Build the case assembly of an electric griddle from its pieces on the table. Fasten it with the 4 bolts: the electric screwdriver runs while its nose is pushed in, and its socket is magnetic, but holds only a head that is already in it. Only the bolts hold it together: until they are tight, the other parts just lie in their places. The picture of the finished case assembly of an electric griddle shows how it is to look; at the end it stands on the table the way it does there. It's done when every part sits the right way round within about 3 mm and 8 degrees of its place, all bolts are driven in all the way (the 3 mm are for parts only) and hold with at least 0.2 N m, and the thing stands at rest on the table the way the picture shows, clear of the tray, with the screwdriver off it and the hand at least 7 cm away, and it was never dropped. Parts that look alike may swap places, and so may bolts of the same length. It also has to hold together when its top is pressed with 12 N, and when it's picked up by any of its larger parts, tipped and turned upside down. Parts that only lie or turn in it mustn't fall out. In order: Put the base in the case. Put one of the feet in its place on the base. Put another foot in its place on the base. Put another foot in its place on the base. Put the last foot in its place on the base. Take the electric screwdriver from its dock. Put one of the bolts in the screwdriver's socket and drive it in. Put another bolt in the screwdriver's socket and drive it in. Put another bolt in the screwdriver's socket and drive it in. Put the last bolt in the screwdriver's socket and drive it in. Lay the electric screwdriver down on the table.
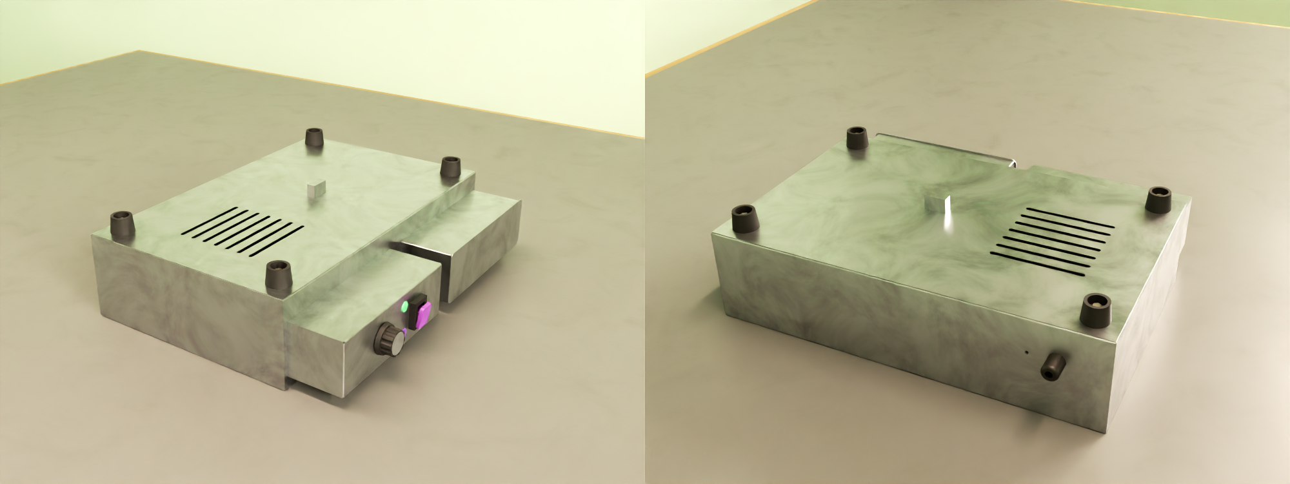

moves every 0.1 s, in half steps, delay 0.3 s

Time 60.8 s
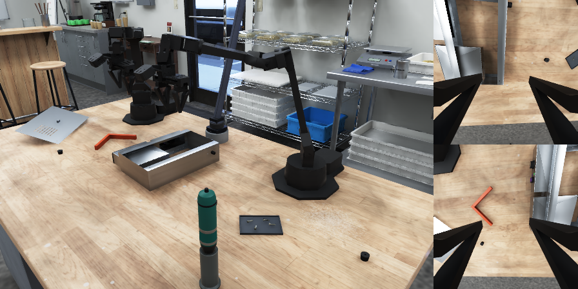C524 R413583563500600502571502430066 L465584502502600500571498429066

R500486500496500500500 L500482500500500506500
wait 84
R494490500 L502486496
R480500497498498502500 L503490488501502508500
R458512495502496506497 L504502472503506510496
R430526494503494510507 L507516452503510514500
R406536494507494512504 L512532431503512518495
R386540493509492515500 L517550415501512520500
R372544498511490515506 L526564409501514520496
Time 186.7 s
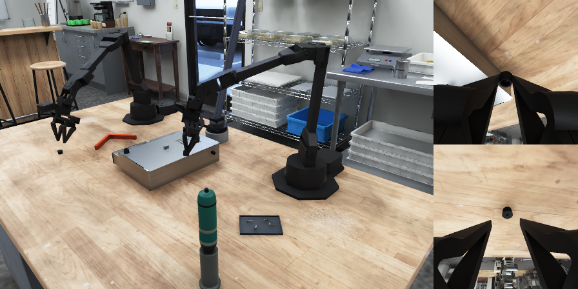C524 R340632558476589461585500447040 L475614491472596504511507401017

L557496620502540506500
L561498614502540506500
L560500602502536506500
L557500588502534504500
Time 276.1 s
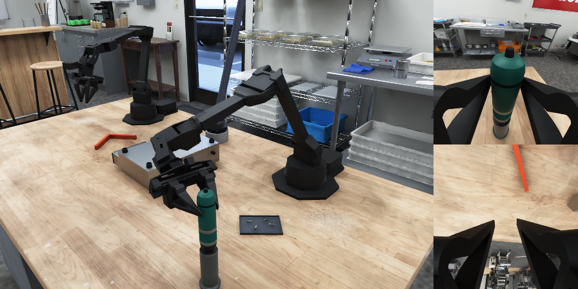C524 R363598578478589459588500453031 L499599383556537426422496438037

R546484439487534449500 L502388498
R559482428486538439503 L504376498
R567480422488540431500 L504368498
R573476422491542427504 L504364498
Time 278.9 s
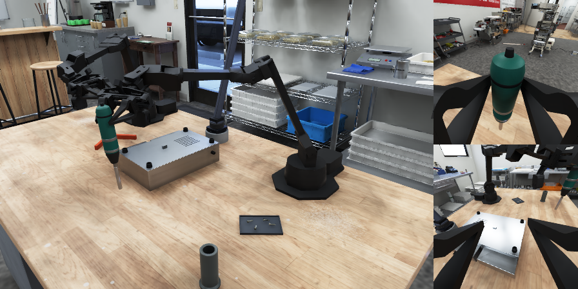C524 R407577527583530453452493412062 L432572437465540415407495536037

L467432640497544516500
L473430639497544516500
L479426637497544516500
L483424637497544516500
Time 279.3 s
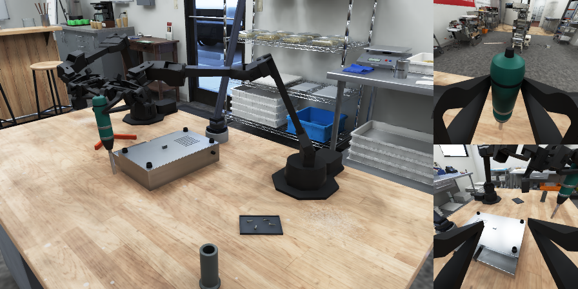C524 R407577527583529453452493412062 L422572458446539426418494556037

L487422639499542518500
L489422642499542518500
L495424644501542518500
L503424642501542518500
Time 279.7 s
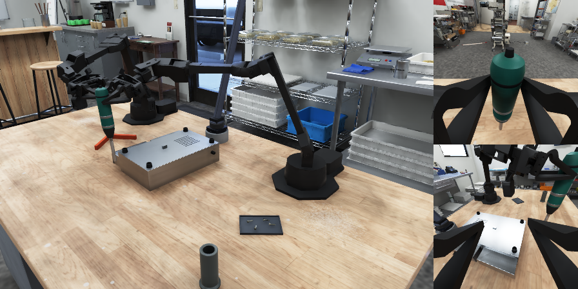C524 R407577527583529453452493412062 L416571480430538440433493574037

L509424635501540518500
L514422623501538518500
L518420601501532516500
L517420575501524516500
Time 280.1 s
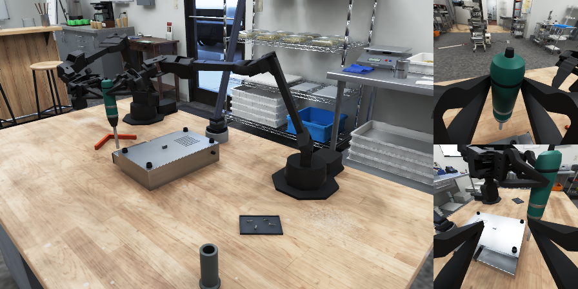C524 R407577527583529453452493412062 L413571502418537457451492587037

L517422545503516516500
hold
hold
hold
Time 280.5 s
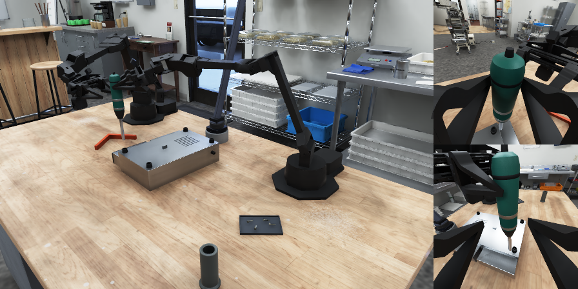C524 R407577527583529453452493412062 L413570519411535471466491594037

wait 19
R506480500496500500492
R510484499
R518490497
R530498494
